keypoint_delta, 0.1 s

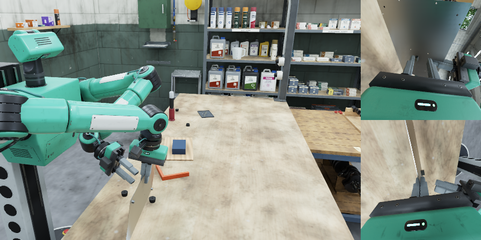R -113 493 793, -16 99 4, -97 -16 15, 1. L -162 516 847, 78 43 -46, 37 -90 -22, 34. Base. Camera 720, 0 35 94, 100 0 0

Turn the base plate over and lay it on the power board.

R511495502475496509485494512 L500500500 B500500500
